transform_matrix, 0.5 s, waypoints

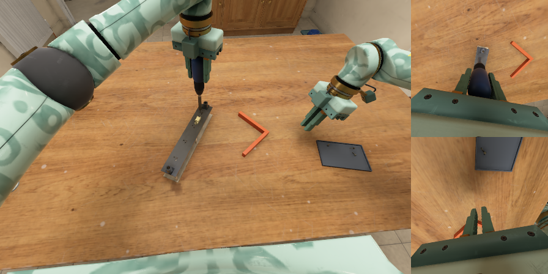R 467 -351 82, -15 26 -95, -99 -8 13, 11. L 577 -22 205, 1 0 -100, -50 -87 0, 37. Base. Camera 172 -6 515, 54 -5 -84, -8 -100 0
right matrix: 0.044 -0.988 -0.145 0.467 -0.962 -0.081 0.261 -0.351 -0.270 0.128 -0.954 0.082; gripper: 0.011
left matrix: 0.867 -0.498 0.005 0.577 -0.498 -0.867 -0.003 -0.022 0.006 0.000 -1.000 0.205; gripper: 0.037
base: 0.000 0.000 0.000

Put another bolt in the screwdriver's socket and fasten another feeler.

right matrix: -0.166 -0.986 -0.025 0.418 -0.985 0.165 0.044 -0.496 -0.039 0.032 -0.999 0.050; gripper: 0.009
left matrix: 0.867 -0.498 0.006 0.577 -0.498 -0.867 -0.003 -0.022 0.006 0.000 -1.000 0.206; gripper: 0.027
